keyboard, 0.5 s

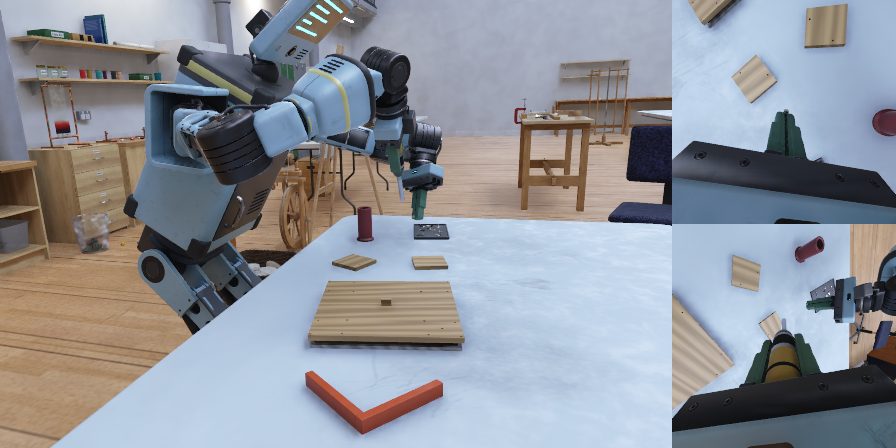R 121 131 1047, 16 85 51, 27 -53 80, 30. L 194 293 1236, -16 88 -45, -59 28 76, 2. Base. Camera 385, -1 24 97, 100 4 0

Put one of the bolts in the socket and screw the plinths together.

R> x30 L> a32 r31 s88 k10 q25 j24 x2
